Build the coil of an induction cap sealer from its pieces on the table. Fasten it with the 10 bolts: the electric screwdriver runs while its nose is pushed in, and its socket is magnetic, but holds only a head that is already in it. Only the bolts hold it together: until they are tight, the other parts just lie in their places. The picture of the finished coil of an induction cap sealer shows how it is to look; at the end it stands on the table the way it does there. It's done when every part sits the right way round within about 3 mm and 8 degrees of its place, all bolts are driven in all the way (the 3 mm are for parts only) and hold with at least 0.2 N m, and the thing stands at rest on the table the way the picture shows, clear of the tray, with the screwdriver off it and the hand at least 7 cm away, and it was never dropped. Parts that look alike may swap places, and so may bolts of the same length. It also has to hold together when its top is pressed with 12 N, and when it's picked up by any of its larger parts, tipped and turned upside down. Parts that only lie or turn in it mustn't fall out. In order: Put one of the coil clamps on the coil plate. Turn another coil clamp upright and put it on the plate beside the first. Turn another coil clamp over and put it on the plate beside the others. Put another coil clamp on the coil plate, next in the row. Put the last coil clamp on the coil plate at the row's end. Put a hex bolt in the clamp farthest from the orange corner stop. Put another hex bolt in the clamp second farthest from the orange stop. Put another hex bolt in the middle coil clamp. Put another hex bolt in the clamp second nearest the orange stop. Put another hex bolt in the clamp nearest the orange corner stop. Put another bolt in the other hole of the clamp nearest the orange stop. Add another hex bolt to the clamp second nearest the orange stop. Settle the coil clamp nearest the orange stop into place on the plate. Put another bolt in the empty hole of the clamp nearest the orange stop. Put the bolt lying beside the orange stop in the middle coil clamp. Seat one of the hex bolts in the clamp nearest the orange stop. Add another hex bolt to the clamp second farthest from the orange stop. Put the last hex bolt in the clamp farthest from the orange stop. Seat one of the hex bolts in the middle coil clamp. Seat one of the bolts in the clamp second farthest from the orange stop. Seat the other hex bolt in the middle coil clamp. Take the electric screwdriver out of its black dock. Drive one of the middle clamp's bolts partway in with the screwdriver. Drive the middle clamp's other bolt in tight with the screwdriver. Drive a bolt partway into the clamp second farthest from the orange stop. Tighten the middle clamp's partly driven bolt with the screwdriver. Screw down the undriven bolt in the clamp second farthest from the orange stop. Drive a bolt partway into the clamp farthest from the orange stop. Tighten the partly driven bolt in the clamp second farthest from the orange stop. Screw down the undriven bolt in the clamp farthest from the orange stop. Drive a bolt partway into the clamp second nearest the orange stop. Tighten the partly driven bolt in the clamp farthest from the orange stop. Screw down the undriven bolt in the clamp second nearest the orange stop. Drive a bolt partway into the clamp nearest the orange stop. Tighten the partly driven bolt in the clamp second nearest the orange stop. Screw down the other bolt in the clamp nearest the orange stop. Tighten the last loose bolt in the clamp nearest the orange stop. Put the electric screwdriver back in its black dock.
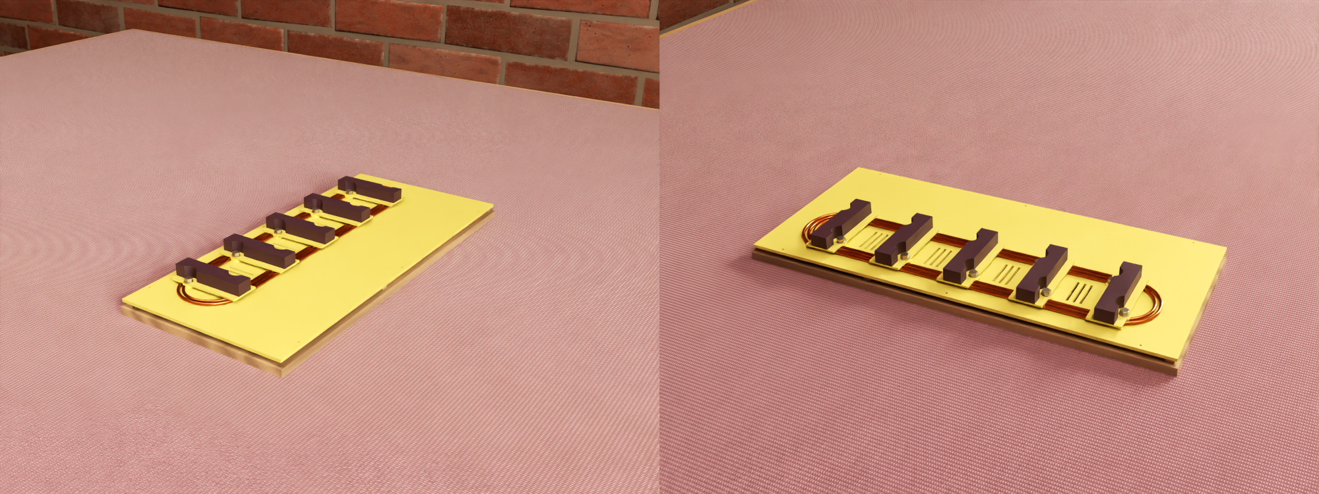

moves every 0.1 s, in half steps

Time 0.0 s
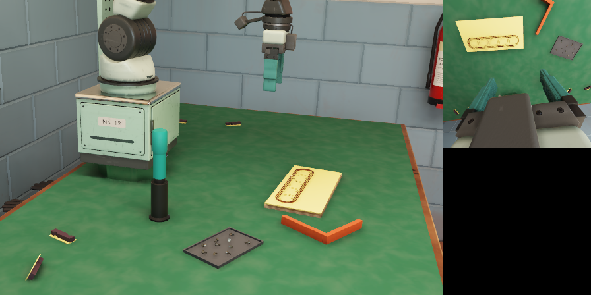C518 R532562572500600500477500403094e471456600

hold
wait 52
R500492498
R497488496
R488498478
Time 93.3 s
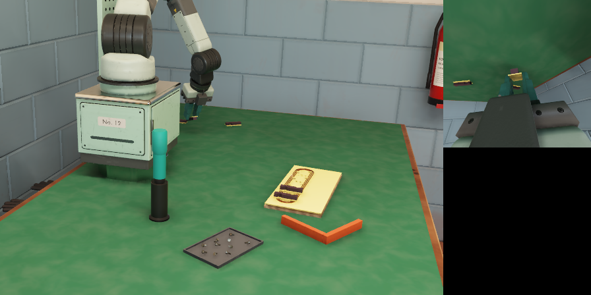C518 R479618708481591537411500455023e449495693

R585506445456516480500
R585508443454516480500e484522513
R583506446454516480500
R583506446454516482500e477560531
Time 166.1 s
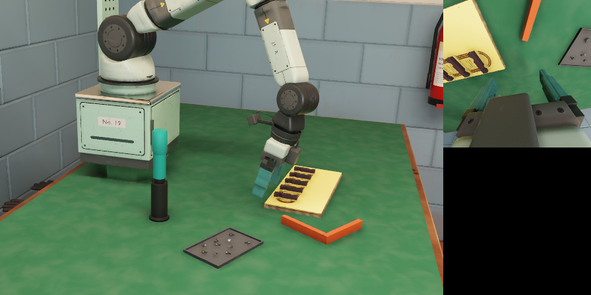C518 R529620553476596512454500411092e511496580

R483500463503558504500
R481500461503558504497e490514467
R481498463505558503500
R481498461505558503500
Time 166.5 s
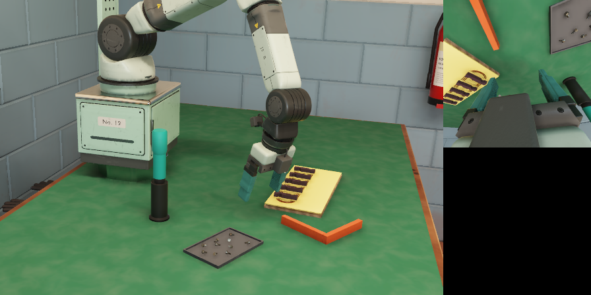C518 R525620545482595525420500440089e509498572

R482500461505560503500
R481502461505560503500
R479500463504558501500
R479500463504558499500
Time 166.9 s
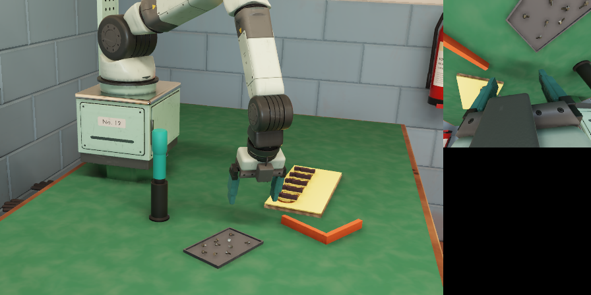C518 R521620536494594534402500481089e504500563

R481500461504558501500
R481500461504558501500
R481500463504558499500
R481500463506560497500
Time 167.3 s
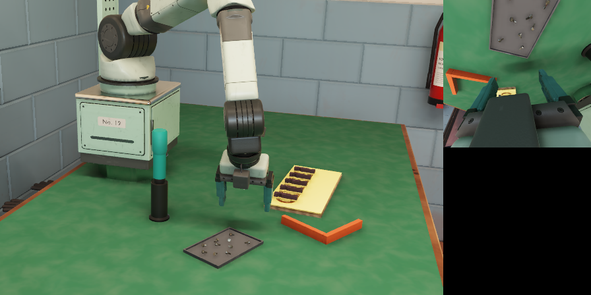C518 R516620528509593536403500526089e497501556

R483498463506558497500
R480498457504560497500
R477500453504556497500
R467500443504552497500
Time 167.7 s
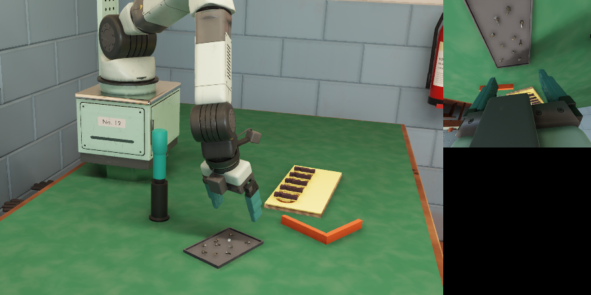C518 R512620518526591532423500564089e490501549

R463500434502546498500
R470502449502528498500
R482506471500510500500
R494506489500502500500
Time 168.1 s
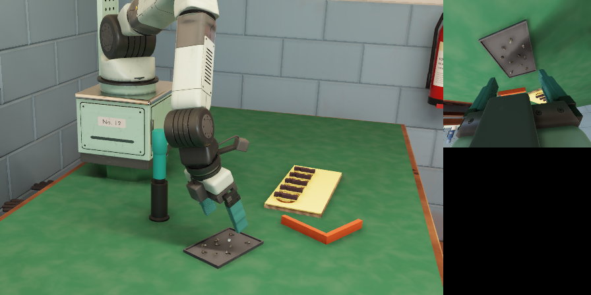C518 R506620509532591527436500577089e484503544

hold
hold
hold
R500500500
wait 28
R500500500500500500496
R495504495503504495500
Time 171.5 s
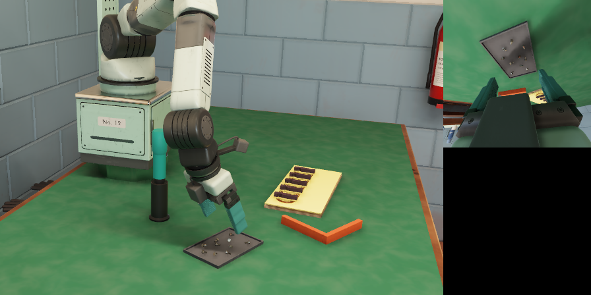C518 R506621509533590527436500577089e484503543

R488508490508508488493
R481512487516516479493
R479512486524524467493
R476514482527526458493
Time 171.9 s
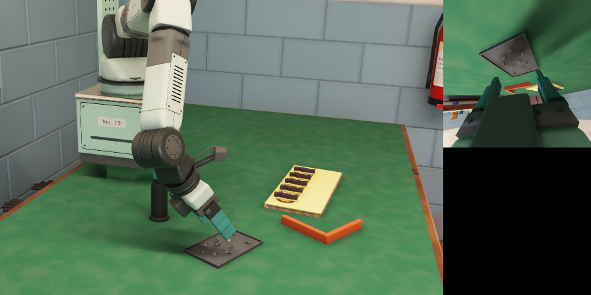C518 R502623506553578533447500585071e474509535

R474516480524528455493e410568445
R477518484522528455493
R479520486520528456493
R483524487515524461493
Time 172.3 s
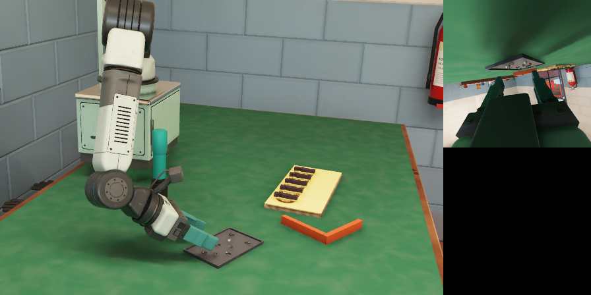C518 R498627503579554531463500593061e455524525

R488526490511518470493
R495522495505508483493
R500514498501502496493
R502506500500500500493
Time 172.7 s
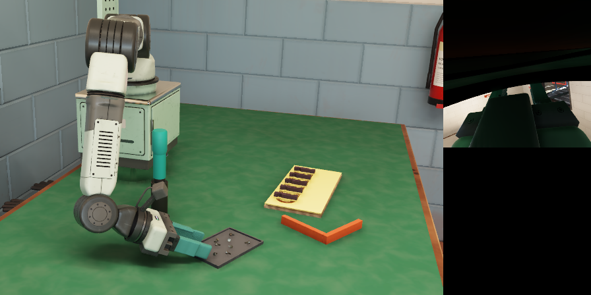C518 R496631501588540527471500596043e447535523

R500504502500500500493
R500502500500500500493
R500500500500500500493
R500500500500500500493
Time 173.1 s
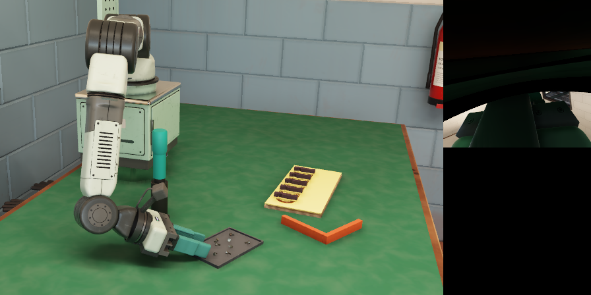C518 R496632501588540527471500596029e447535523

R500500500500500500493
R500500500500500500493
R500500500500500500494
hold
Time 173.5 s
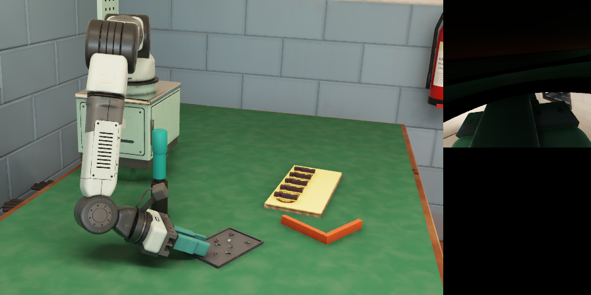C518 R496632501588540527471500596020e447535523

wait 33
R500500498
hold
hold
hold
hold
hold
hold
hold
hold
hold
hold
hold
hold
hold
hold
hold
hold
hold
hold
hold
hold
hold
hold
hold
hold
hold
hold
hold
hold
R500500500500500500487
hold
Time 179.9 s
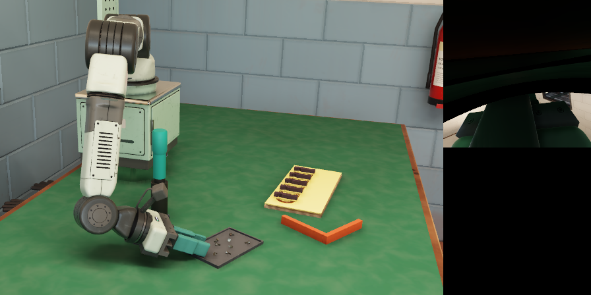C518 R496632501588540527471500596020e447536523

hold
hold
hold
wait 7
R500494500
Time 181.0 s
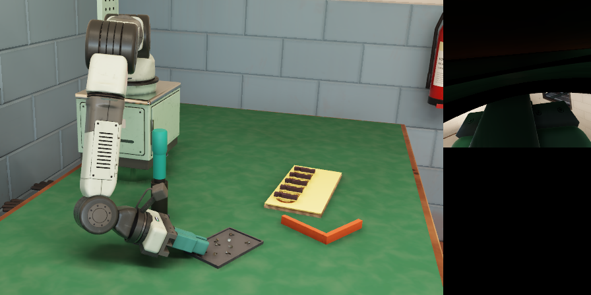C518 R496632501588540527471500596006e447536523

R500482502
R506472513500500502500
R523466538499498504500
R538466562498492509500
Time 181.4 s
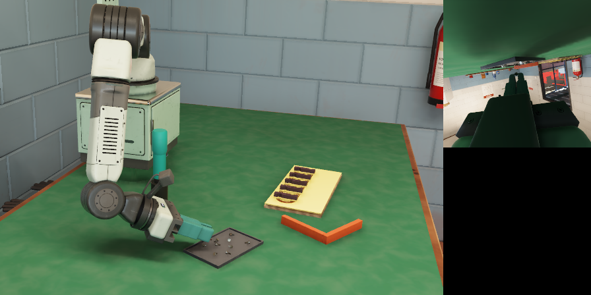C518 R498626505587541527471500596006e449528524

R550474580495488515500
R553484590492484522500
R553490590491480526500
R555492589489478528500
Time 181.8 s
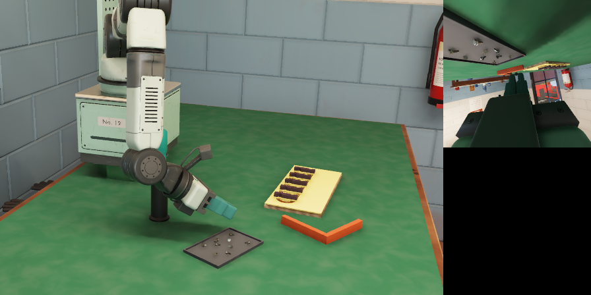C518 R511622526574558534458500591006e462512530

R553494590485478527500
R551496586485478527500
R550496584485478527500
R550496582484478525500
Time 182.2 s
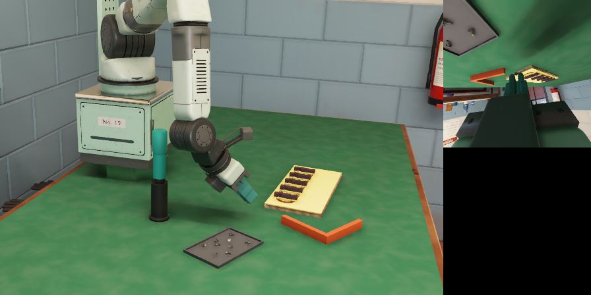C518 R522621545554575537444500583006e479500542

R550498584484478523500
R548500583482480524500
R548500583480480522500
R548498585480478522500
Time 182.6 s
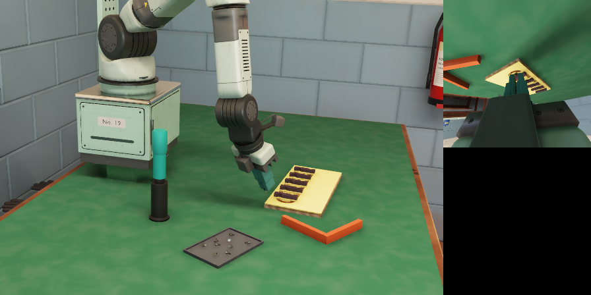C518 R533621563535588532431500573006e495492560

R548500585480480522500
R551502586479480520500
R548502585477480519500
R548502585477480517500
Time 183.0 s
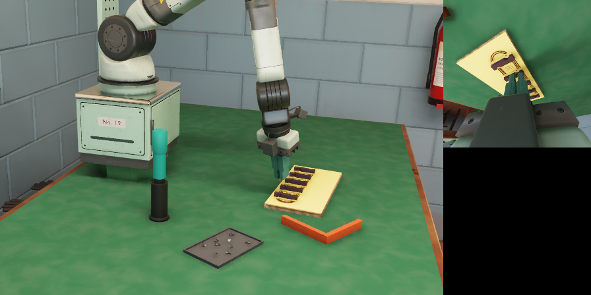C518 R544621582516596521421500561006e509489584

R551504586477480517500
R548508585475480517500
R549506587474480515500
R547508589474478515500
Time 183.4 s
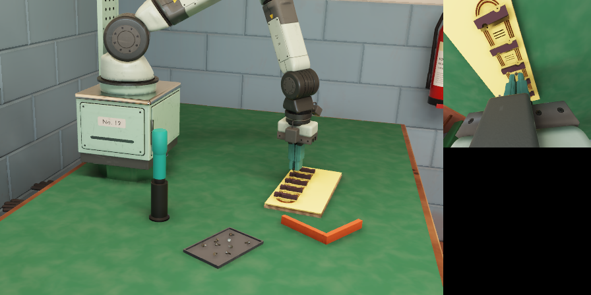C518 R555622600503600505412500548006e518494619

R546510585474480513500
R551512588478482510500
R553514586483486507500
R545518577487490506500
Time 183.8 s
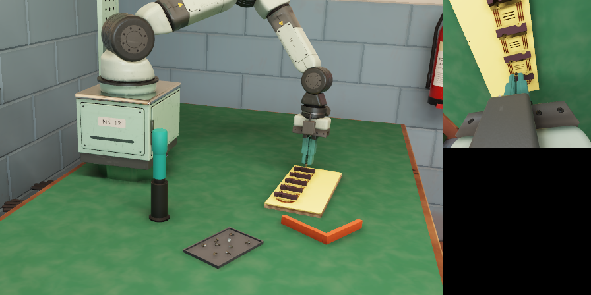C518 R566625619495599489407500537006e518506647

R532524553
R517524525498498500500
R505516507
R500510502
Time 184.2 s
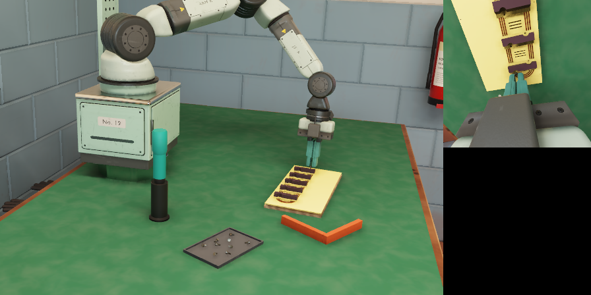C518 R569629624494599487406499535006e518514653

hold
hold
hold
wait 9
R500500500496500501500
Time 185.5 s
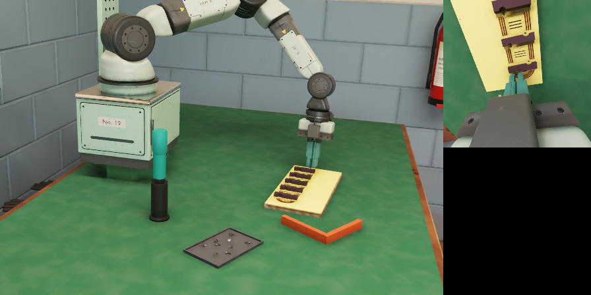C518 R569630624495599487406500535006e518514652

R500500500490500502500
R500500500489500504500
hold
hold
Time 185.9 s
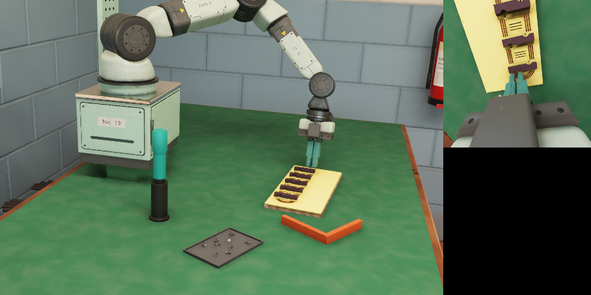C518 R569630624493598481406500535006e517516656

R502500500
hold
hold
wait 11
R498500500496496501500
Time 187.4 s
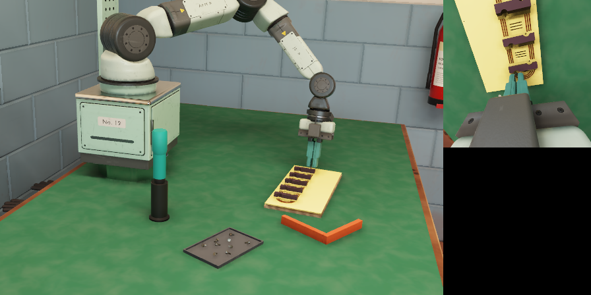C518 R569630624493598481406500535006e518517656

R498500500494494501500
hold
hold
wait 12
R500504500
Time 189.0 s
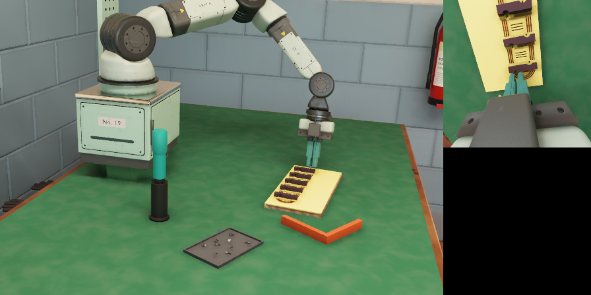C518 R569630624493597478406500533006e517517657

R500508500
R500508500
hold
hold
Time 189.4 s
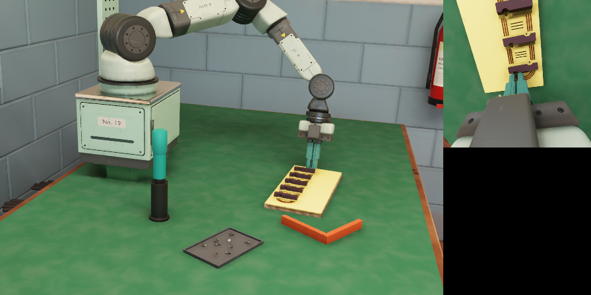C518 R569631624493597478406500533006e517518657

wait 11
R500500500502502500500
R500500498504504501500
hold
hold
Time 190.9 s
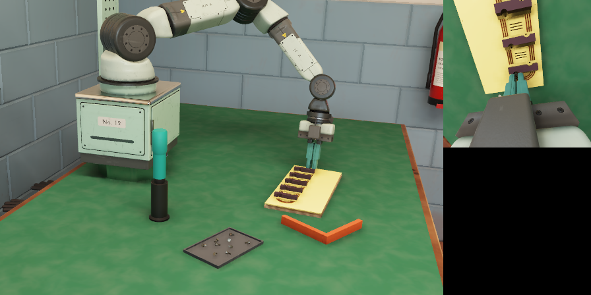C518 R569631623492598480406499535006e518518656

hold
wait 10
R500502500
R500504500
hold
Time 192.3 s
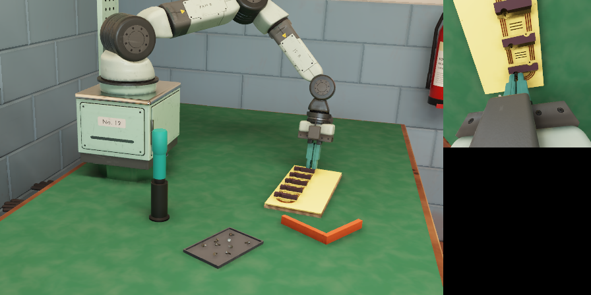C518 R569631624492598480406499535006e518518656

hold
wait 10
R500500500500500500515
hold
hold
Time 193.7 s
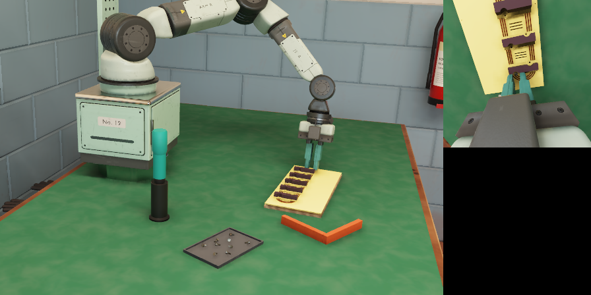C518 R569631624492598480406499535021e518518656

hold
hold
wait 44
R500492500
R500482500
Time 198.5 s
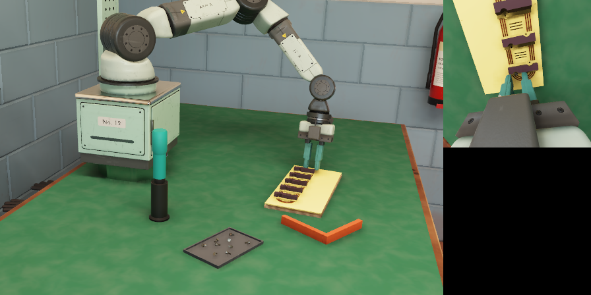C518 R569631624492598480406499535021e518518656

R494468489502502500500
R485456472506504497500
R475454452511508496500
R464460436519512492504
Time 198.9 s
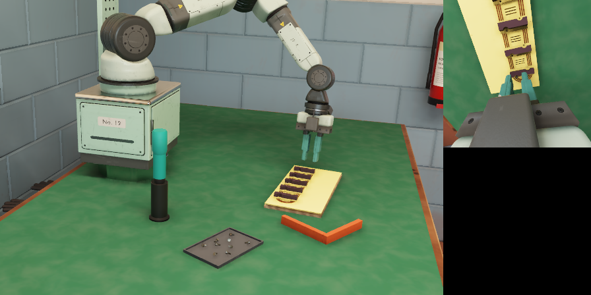C518 R566622618493599485407499538021e517507651

R457472425524516489500
R454480417530518486500
R456486419530518484500
R456488415530520484500
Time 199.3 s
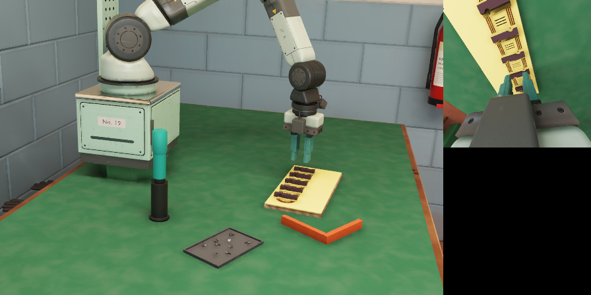C518 R557618603501600503412500548025e516492623

R457492421529520482500
R454494419529520480500
R454494419527520481500
R456496415527520479500
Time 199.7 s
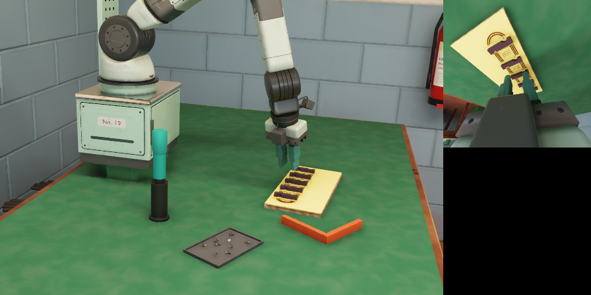C518 R546616583519595525422500562025e508486589

R456498419526520477500
R452496417526520477500
R450496420526518477500
R450500416524520475500
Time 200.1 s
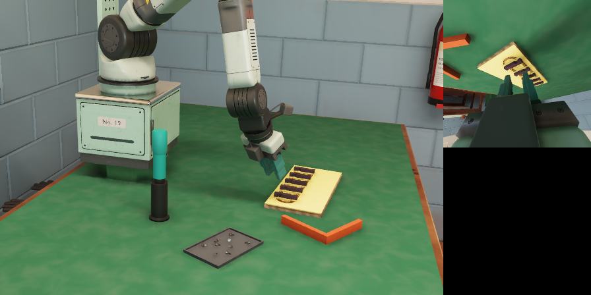C518 R536615565540584538431500573025e494489562

R452502417522520474500
R450502418522520474500
R452506417521520472500
R452510417519520472500
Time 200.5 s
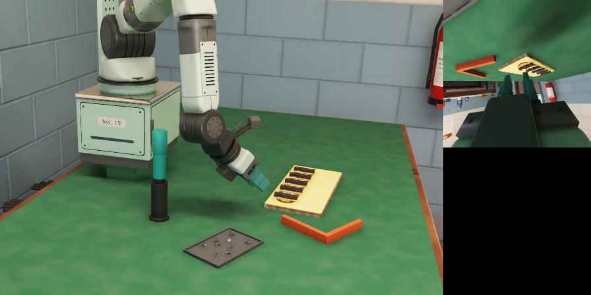C518 R525616547561567542443500582025e478499543

R452514417519520470500
R454518419517518470500
R453530421514516475500
R456542427510514480500
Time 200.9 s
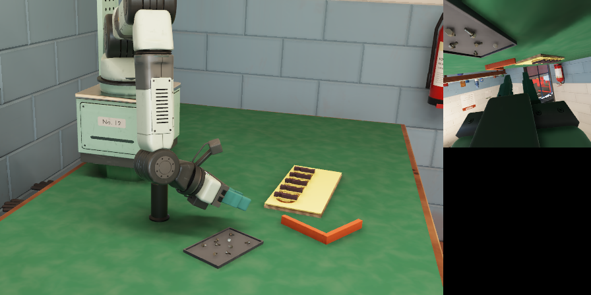C518 R515620529579546540455500589025e462515529

R468544449506510487500
R483540475
R497530493
R500520498500500500500
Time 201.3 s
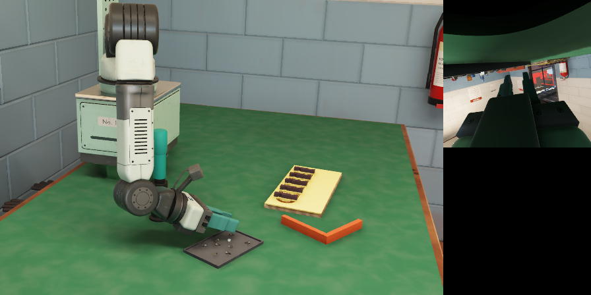C518 R510629522583540538459500591025e457527525

R502510500
hold
hold
hold
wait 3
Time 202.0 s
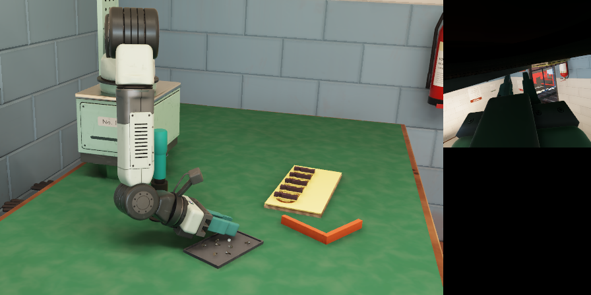C518 R510630522583540538459500591025e457529525

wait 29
R500500500500500500493
hold
R502502500
R502504500500500500496
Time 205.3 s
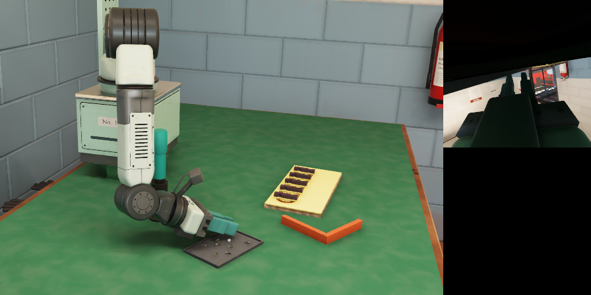C518 R511630522583540538459500591014e457529525

hold
R500504500
R500506500
R500506500
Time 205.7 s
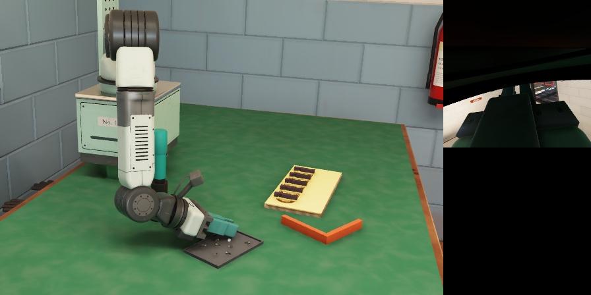C518 R511631522583540538459500591014e457530525

R500504500
hold
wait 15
R498500498
hold
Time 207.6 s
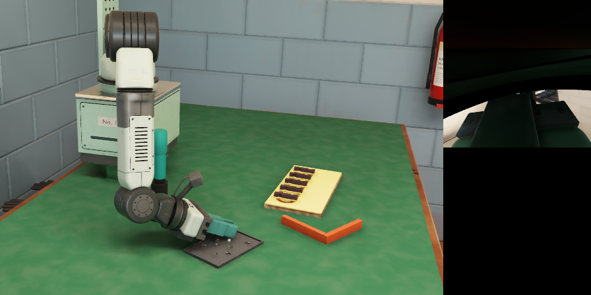C518 R510632521583540538459500591014e457530525

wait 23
R500500500500500500494
hold
hold
R500500500500500500497
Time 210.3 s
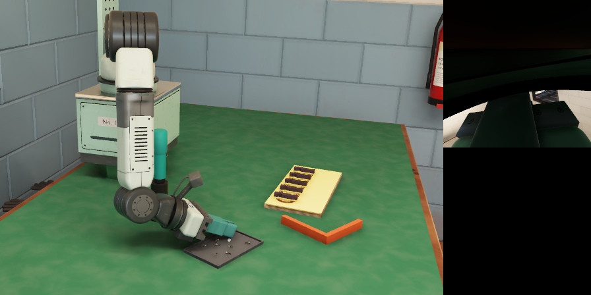C518 R510632521583540538459500591006e457530525

hold
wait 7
R500500500500500500517
hold
hold
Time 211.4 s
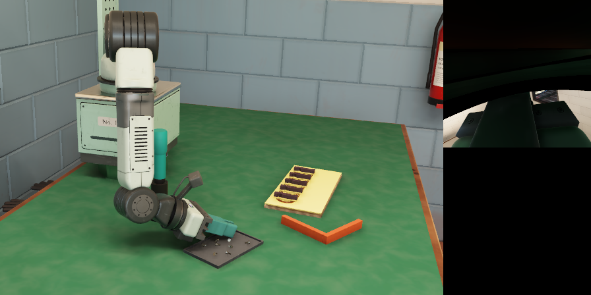C518 R510632521583540538459500591015e457530525

hold
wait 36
R500500500500500500485
hold
hold
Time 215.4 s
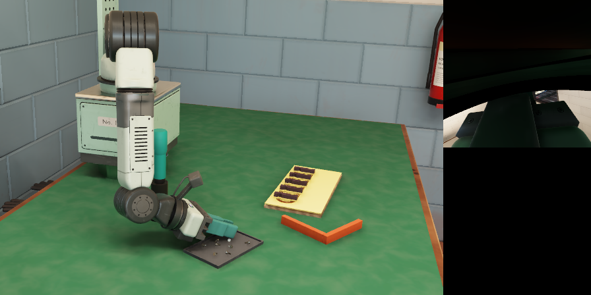C518 R510632521583540538459500591014e457530525

hold
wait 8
R500498500
R502488502
R505476507
